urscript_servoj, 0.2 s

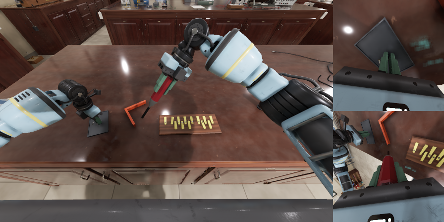R joints 111 15 -65 73 -76 88 36, 551 20 221, -22 55 -81, 31 -75 -59, 33. L joints 91 52 -67 89 -107 89 1, 545 357 16, 0 0 -100, -52 -85 0, 6. Torso joints 369. Base. Head 0 50. Camera 205 0 506, 64 0 -77, 0 -100 0
servoj([1.9297, 0.2614, -1.1338, 1.2718, -1.3244, 1.5380, 0.6214]) # right
rq_move(178) # right
servoj([1.5796, 0.9137, -1.1697, 1.5459, -1.8728, 1.5478, 0.0243]) # left
rq_move(241) # left
set_torso([0.369])
set_base([0.000, 0.000, 0.0000])
set_head([-0.0024, 0.8727])

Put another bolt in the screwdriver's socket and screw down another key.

servoj([1.9301, 0.2627, -1.1320, 1.2729, -1.3223, 1.5380, 0.6216]) # right
rq_move(255) # right
servoj([1.5785, 0.9118, -1.1702, 1.5533, -1.8736, 1.5494, 0.0331]) # left
rq_move(246) # left
